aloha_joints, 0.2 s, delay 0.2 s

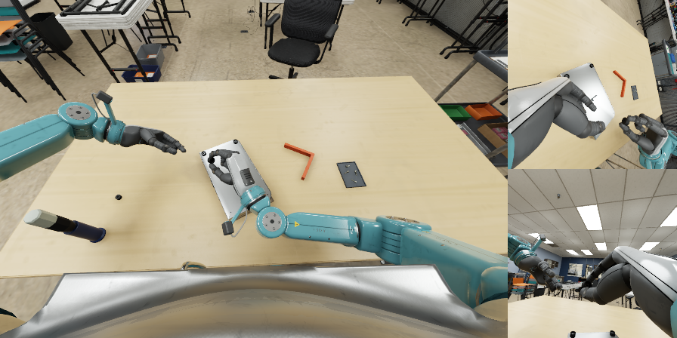R joints 34 20 -83 110 -70 -51 126, 409 103 975, 56 75 -37, 64 -11 76, 6, tips 15 31 125, 16 60 125, 7 44 67. L joints 63 61 -72 86 133 -62 37, 450 210 973, -47 -86 -17, -67 22 71, 14, tips 15 -27 124, 15 -68 125, 6 -44 74. Torso joints 327. Base. Head -1 58. Camera 130 -1 1369, 53 -1 -85, -2 -100 0
[1.095, 1.067, -1.259, 1.496, 2.320, -1.080, 0.654, 0.14, 0.015, -0.027, 0.124, 0.015, -0.068, 0.125, 0.006, -0.044, 0.074, 0.588, 0.348, -1.441, 1.919, -1.218, -0.897, 2.206, 0.06, 0.015, 0.031, 0.125, 0.016, 0.060, 0.125, 0.007, 0.044, 0.067, 0.327, 0.000, 0.000, 0.000, -0.022, 1.007]

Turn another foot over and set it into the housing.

[1.137, 1.240, -1.328, 1.676, 2.047, -0.964, 0.889, 0.15, 0.015, -0.027, 0.124, 0.015, -0.066, 0.125, 0.006, -0.043, 0.074, 0.649, 0.409, -1.477, 2.072, -0.779, -0.955, 1.799, 0.00, 0.016, 0.036, 0.124, 0.016, 0.055, 0.124, 0.007, 0.044, 0.067, 0.327, 0.000, 0.000, 0.000, -0.022, 1.007]
